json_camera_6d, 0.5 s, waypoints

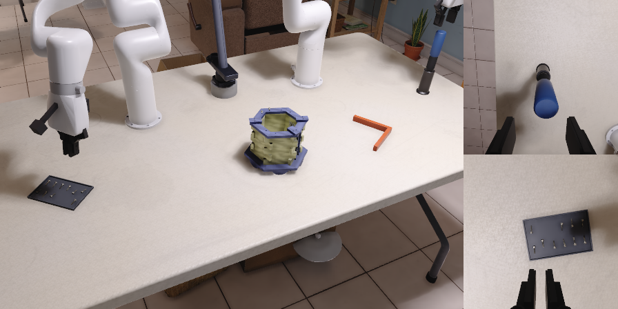R -418 -23 1106, -10 89 44, -88 -29 37, 10. L 732 -469 1457, 0 79 62, -86 31 -40, 56. Camera 1572, 0 -79 -62
{"right": {"position": [-0.418, -0.023, 1.106], "rotation": [-0.459, 0.351, -0.816, -0.882, -0.287, 0.373], "gripper": 0.010}, "left": {"position": [0.732, -0.469, 1.457], "rotation": [0.506, 0.532, -0.679, -0.863, 0.312, -0.398], "gripper": 0.056}}

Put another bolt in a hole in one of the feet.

{"right": {"position": [-0.485, 0.053, 1.134], "rotation": [-0.430, 0.373, -0.822, -0.898, -0.270, 0.347], "gripper": 0.011}, "left": {"position": [0.732, -0.469, 1.458], "rotation": [0.506, 0.532, -0.679, -0.862, 0.312, -0.398], "gripper": 0.056}}
